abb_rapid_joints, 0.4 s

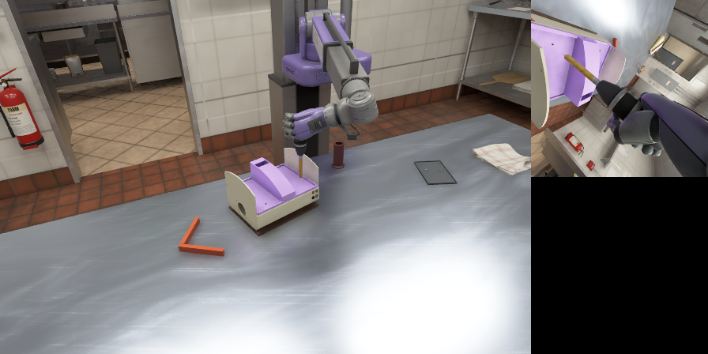R joints 19 84 235 -70 -103 6, 572 -391 264, -94 -29 -20, 33 -91 -24, 0, tips 36 66 102, 19 31 75, 6 29 74, -8 26 68, -19 29 64. Torso joints 682. Base. Camera 1470 -762 711, -80 27 -53, 35 93 -6
MoveAbsJ [19.4,83.9,235.3,-70.2,-103.2,6.3], vmax, fine, tool0;
g_MoveTo 0.0;
Set_thumb [36.0,65.6,101.6];
Set_index [19.1,30.9,75.3];
Set_middle [5.5,28.6,74.0];
Set_ring [-8.4,26.0,68.3];
Set_little [-18.7,28.9,64.5];
Set_torso [681.8];
Set_base [0.0,0.0,0.0];

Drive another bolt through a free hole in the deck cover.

MoveAbsJ [19.5,82.6,237.7,-69.3,-102.8,8.0], vmax, fine, tool0;
Set_thumb [33.2,71.9,98.0];
Set_index [19.2,30.9,54.5];
Set_middle [5.5,28.2,72.0];
Set_ring [-9.1,27.1,55.3];
Set_little [-14.7,30.5,62.4];
Set_base [0.1,0.1,0.0];
